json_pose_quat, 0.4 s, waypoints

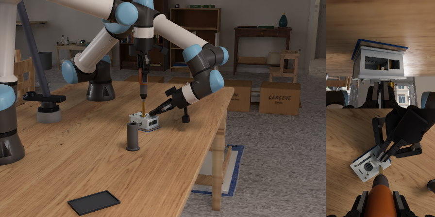R 434 -22 218, -2 0 -100, 50 -87 -1, 34. L 476 -7 73, -86 5 -51, -5 -100 0, 4. Camera 910 -1527 524, -25 93 -27, 97 26 0
{"right": {"position": [0.434, -0.022, 0.218], "rotation": [0.002, -0.966, -0.258, 0.007], "gripper": 0.034}, "left": {"position": [0.476, -0.007, 0.073], "rotation": [0.014, -0.869, 0.022, 0.494], "gripper": 0.004}}

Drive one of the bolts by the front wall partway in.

{"right": {"position": [0.434, -0.022, 0.213], "rotation": [0.001, -0.967, -0.256, 0.008], "gripper": 0.000}, "left": {"gripper": 0.007}}
